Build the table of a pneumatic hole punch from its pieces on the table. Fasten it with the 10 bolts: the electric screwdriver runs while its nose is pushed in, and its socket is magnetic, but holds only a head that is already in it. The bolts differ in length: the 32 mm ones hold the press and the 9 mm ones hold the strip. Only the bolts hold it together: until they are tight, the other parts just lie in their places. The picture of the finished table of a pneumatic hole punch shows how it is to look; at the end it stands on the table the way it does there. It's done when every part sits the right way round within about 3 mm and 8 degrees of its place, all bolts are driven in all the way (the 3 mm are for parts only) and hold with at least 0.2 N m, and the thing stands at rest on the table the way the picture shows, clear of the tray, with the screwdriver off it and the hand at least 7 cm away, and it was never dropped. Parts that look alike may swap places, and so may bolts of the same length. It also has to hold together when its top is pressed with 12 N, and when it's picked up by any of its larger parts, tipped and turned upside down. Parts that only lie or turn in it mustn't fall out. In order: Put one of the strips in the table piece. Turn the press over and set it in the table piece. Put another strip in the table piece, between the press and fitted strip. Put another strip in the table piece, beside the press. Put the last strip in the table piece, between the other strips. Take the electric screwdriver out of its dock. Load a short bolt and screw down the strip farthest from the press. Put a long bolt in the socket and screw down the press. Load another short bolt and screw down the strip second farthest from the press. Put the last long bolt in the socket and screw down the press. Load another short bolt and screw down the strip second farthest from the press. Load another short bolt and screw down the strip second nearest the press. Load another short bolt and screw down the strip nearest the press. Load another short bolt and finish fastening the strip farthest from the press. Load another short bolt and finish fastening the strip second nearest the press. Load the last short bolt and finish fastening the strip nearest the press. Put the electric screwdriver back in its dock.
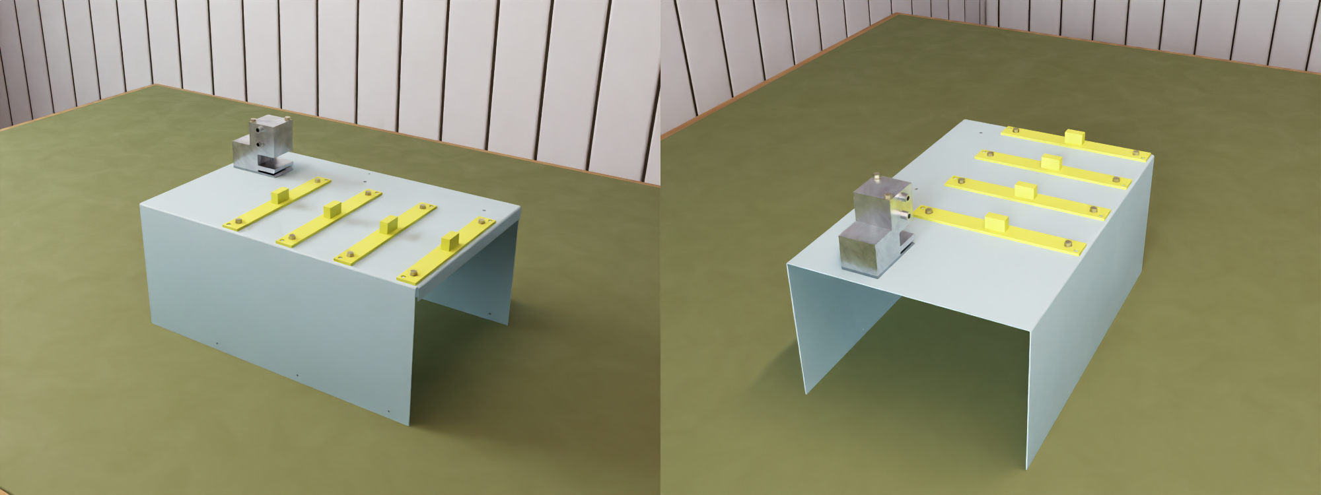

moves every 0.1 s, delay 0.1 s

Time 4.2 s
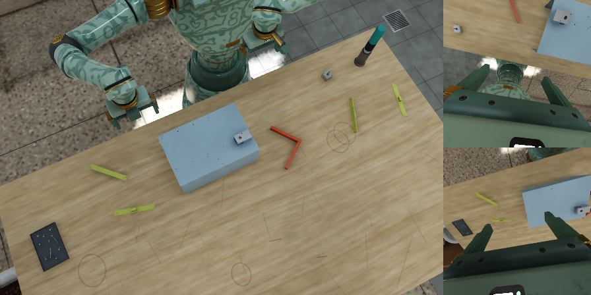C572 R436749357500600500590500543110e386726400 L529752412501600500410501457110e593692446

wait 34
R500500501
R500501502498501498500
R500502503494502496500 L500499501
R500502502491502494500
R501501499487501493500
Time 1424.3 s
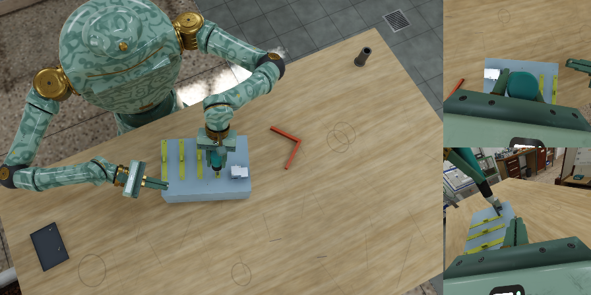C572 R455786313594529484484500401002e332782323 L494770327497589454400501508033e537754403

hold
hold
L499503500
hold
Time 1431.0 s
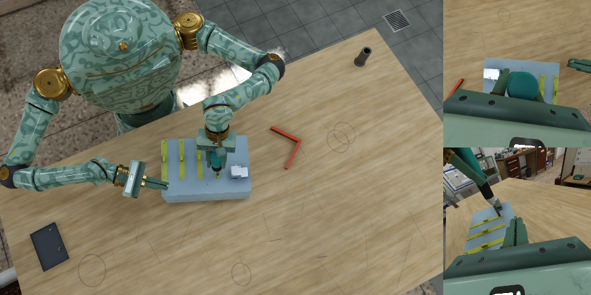C572 R455786313594529484484500401002e332782323 L494772327498589454400502508033e537754403

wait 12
L499503500
L499500500
L498495500
L496487500
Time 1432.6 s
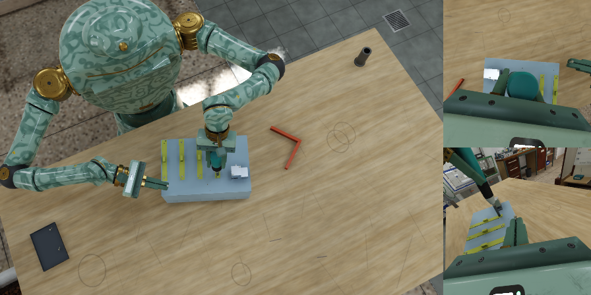C572 R455786313594529484484500401002e332782323 L494771327498589454400502508033e537754403

L490479498
L483471496
L478470492
L474470489499500500500
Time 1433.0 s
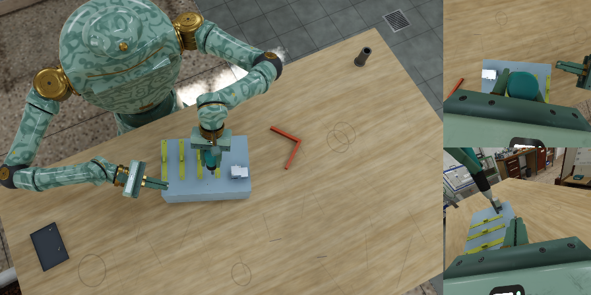C572 R455786313594529484484500401002e332782323 L489762325497589455400501508033e534748400

L469469488
L466468488
L465469488
L466472488
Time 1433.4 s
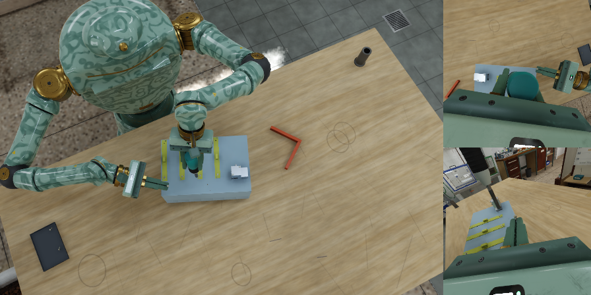C572 R455786313594529484484500401002e332782323 L476749319497589455400501508033e523736392

L468477489e468484484
Re500498499 L469482490
L472488490
L477493493
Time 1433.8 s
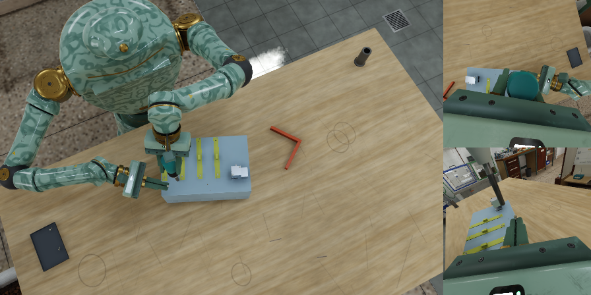C572 R455786313594529484484500401002e332782323 L462741314497589455400501508033e509729385

L484499496
L490500497
L495500498
hold
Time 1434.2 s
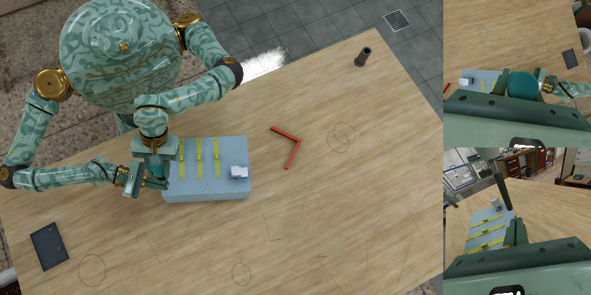C572 R455786313594530484484500401002e332782323 L456740312497589454400501508033e502727382

hold
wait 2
L499498501
hold
hold
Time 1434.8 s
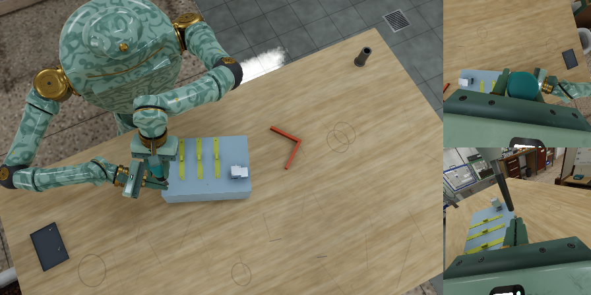C572 R455786313594529484484500401002e332782323 L455741312497589454400501508033e502727382

R500499501500500500508
hold
hold
hold
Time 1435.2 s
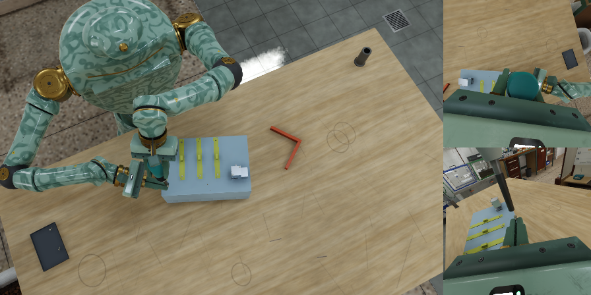C572 R455786313594530484484500401002e332782323 L455741312497589454400501508033e502727382

hold
hold
R499499501500500500508
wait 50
L500499501
L500501501
L500503500
L499505500
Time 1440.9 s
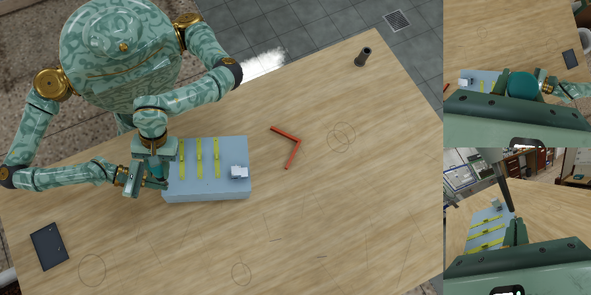C572 R455786313594530484484500401002e332781323 L455742311497589454400501508033e502727382

L499506500
L500505500
L500502501
L500500502
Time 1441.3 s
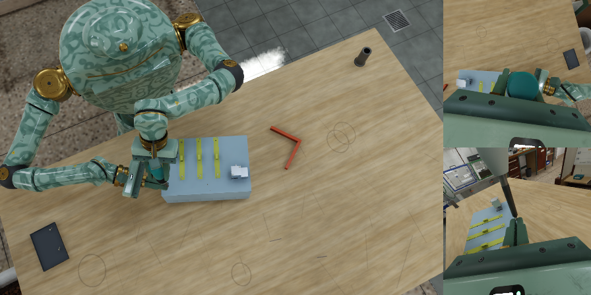C572 R455786313594530484484501401002e332781323 L455744311497589454400501508033e503729381

L499499502
L499500501
L500500500
hold
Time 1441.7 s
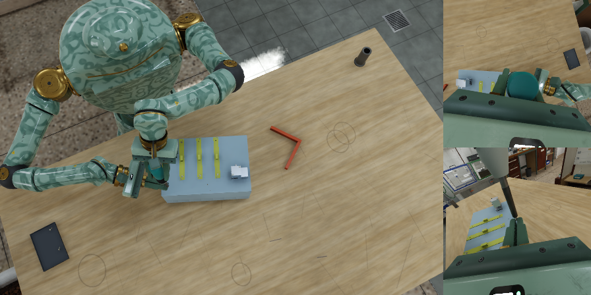C572 R455786313594530484484501401002e332781323 L455745311497589454400501508033e503729381

L501500500
L502500501
L501500503
L500500504
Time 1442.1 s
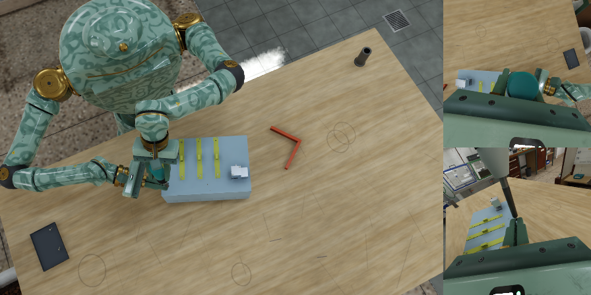C572 R455786313594530484484501401003e332781323 L456745311496589454400500508033e503730381

L498500503
L497500501
L497500500
L498500500
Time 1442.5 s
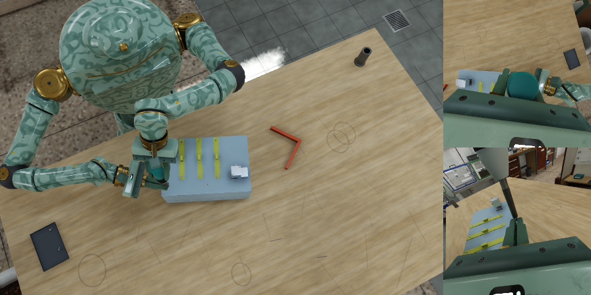C572 R455786313594530485484500401003e332781323 L455745311497589454400501508033e504729381

L500500499
L501500499
L502499500
R500498501 L502499502
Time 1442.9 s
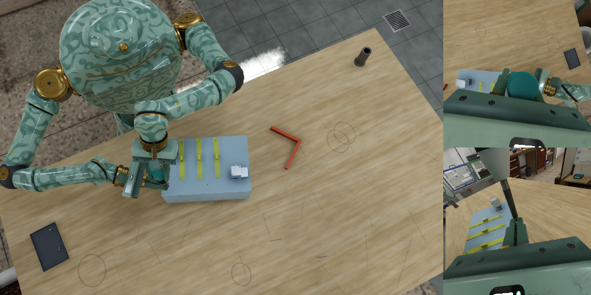C572 R455786313594530484483501401003e332781323 L455745311497589455400501508033e503730381

L501501503
R500498501499500499500 L500502502
R500498500499500495500 L499502501
R500498500498500490500 L498501501
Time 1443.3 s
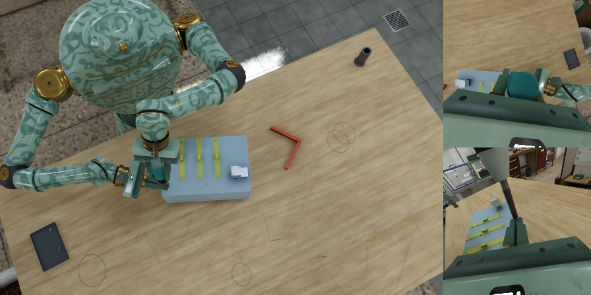C572 R455786313595528485484500401003e332783323 L456746311497589454400501508033e504730381

R500498500497501487500 L497500502
R501497500497501486500
R501497501498500486500 L499500502
R501498501498500487500e502529514
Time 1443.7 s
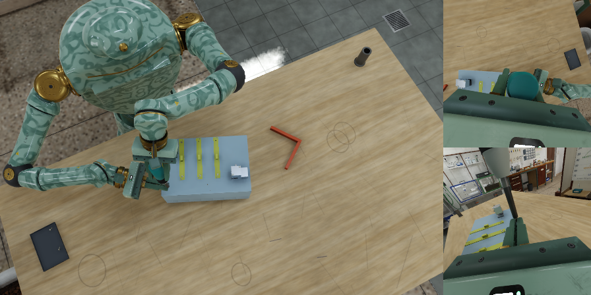C572 R456786313598509483483500401003e331794328 L455746311497588453400502508033e504730381

R501498500499500492500e502522510 L499501501
R500498500499500496500 L499503501
L499503501
L500503501
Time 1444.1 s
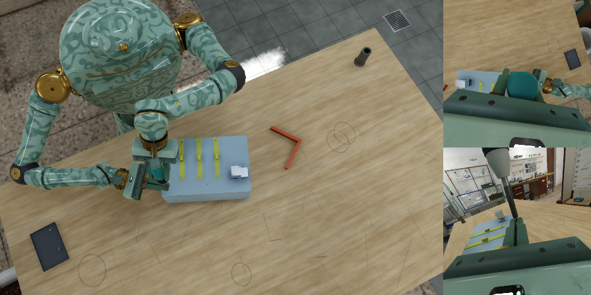C572 R456786313599502483483500401003e331799330 L455746311497588453400501508033e504730381

hold
L499502501
hold
hold
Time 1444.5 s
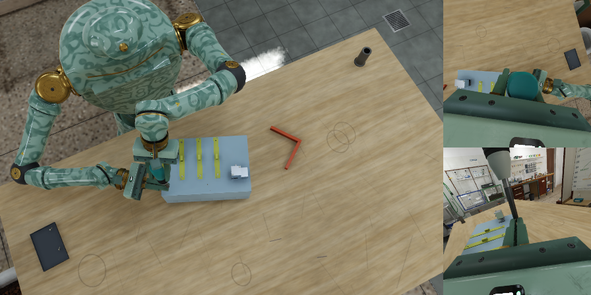C572 R456786313599502483483500401003e332799330 L455747311497588453400501508033e504730381

L499498501
L499496501
L499497501
hold
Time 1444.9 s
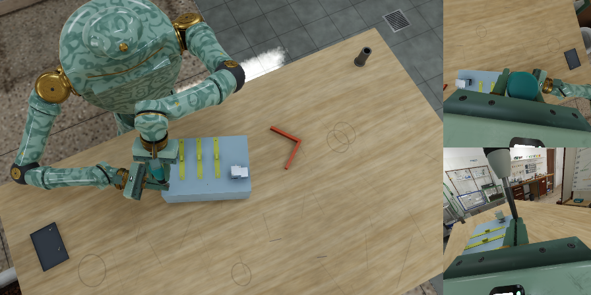C572 R456786313599501483483500401002e332799330 L455746311497589454400501508033e504730381

hold
hold
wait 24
R500500501500500501514
R500500501500500501507
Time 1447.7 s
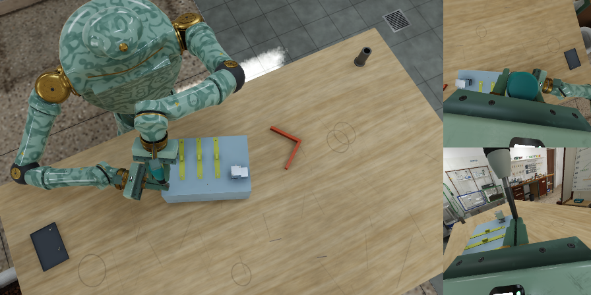C572 R456786313599501483483500401002e332799330 L455746311497589454400501508033e504730381

hold
R497499502
R493500502
R485502501503500502500e486497506
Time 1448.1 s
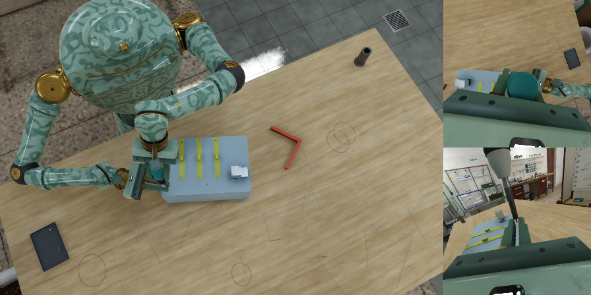C572 R456786313599502483483500401008e331799330 L455746311497589454400501508033e504730381

R477505500506501504500
R470509498511501507500
R465513494515502510505 L499498502
R460517491518503513500 L499496503
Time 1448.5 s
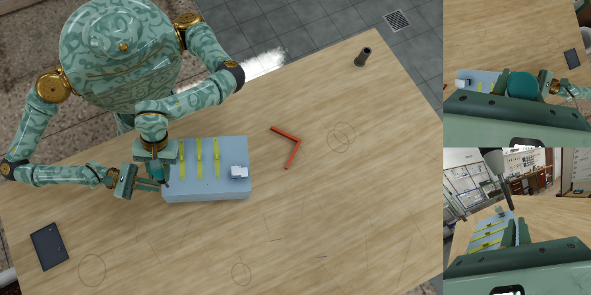C572 R444789312598512483482511402009e318790334 L455746311497589454400501508033e504730381

R457520490520504515500 L499495505
R456520490521505515500 L497498513
R456520491521507515500 L495504523
R456520492521508515500 L494508533
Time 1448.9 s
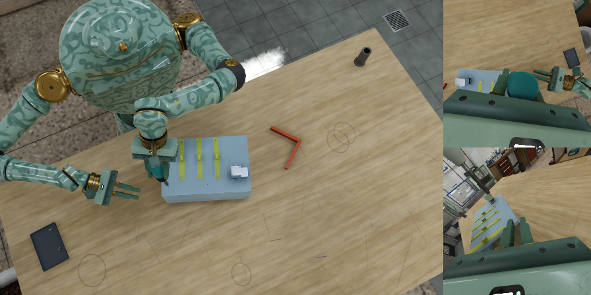C572 R426798308591537483470534411013e306776340 L454746315497589454400501508033e506729383

R456520491520509516503 L493509539e517498511
R455521491519510516500 L492511541
R454522491519511516495 L491513542
R454522492518512517500 L491515543
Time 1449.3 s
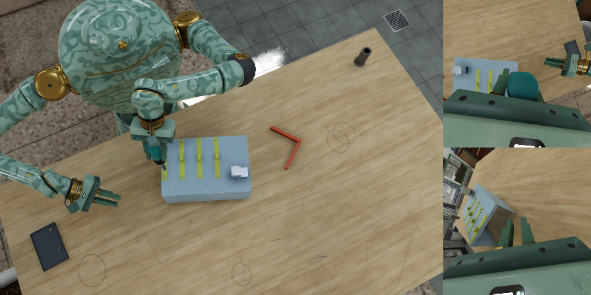C572 R409805305580558485452548426016e301769345 L451750329497588453400501508033e512728387

R454520491517513517500 L490513543
R454519490516515517500 L491514542
R454518488514516517500 L493516538e505496508
R454518486513516517500 L495517528
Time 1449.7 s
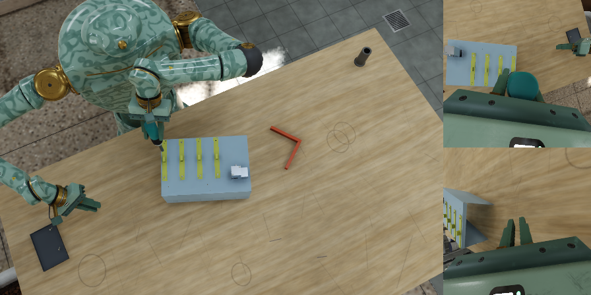C572 R387815301559580489425548454011e297765350 L447758349497588453400501508033e517725394

R454518486513517517500 L497514519
R454517488512518518500 L498510511
R453517489510518518500 L499507505500500499500
R454517488509518518500
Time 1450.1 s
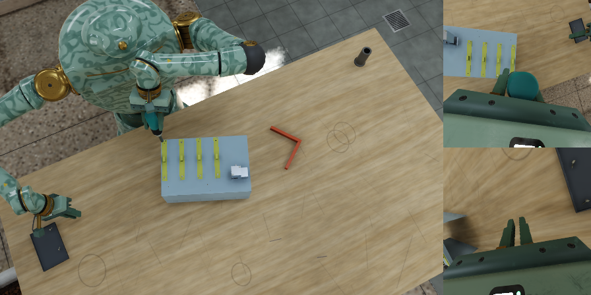C572 R369821296538592493409536480011e297766349 L446763355497589454400501508033e518725394

R454516488508519519500
R457517490506517517500
R462519492504515515500
R472519494503511512500
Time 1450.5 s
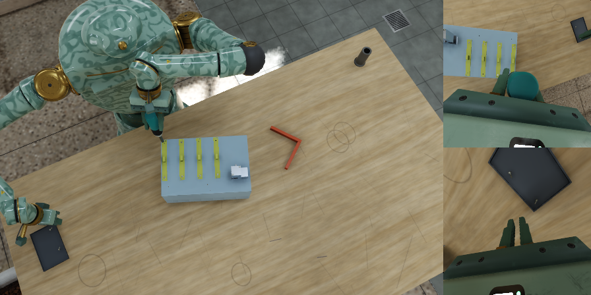C572 R350829291513599498401513508011e298767348 L446764355497589454400501508033e518725394

R482518497502507508500 L500499501
R491514499
R497509500
R500505500
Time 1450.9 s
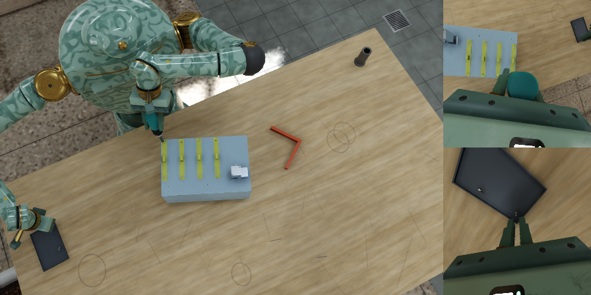C572 R342836289501600501402501520011e300769346 L446764355497589454400501508033e518725394

hold
hold
hold
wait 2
R500499501500501500500
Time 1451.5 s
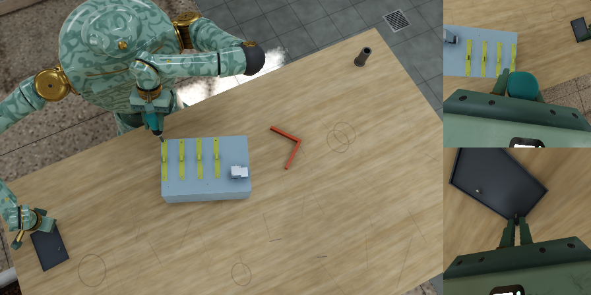C572 R342837289501600500402501520011e300770346 L446764355497589454400501508033e518725394

hold
hold
hold
hold
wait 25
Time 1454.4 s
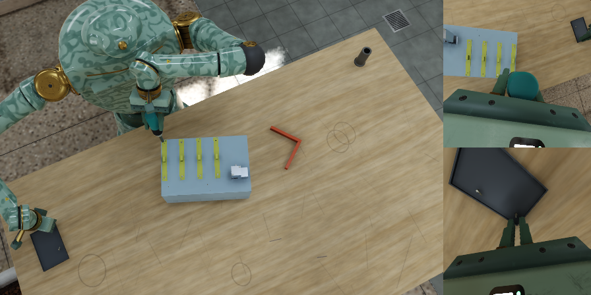C572 R342837289501600500402501521011e300770346 L446764355497589454400501508033e518725394

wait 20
R500499500
R499499499 L500500501
R498499496 L500502501
R497500493 L500505502
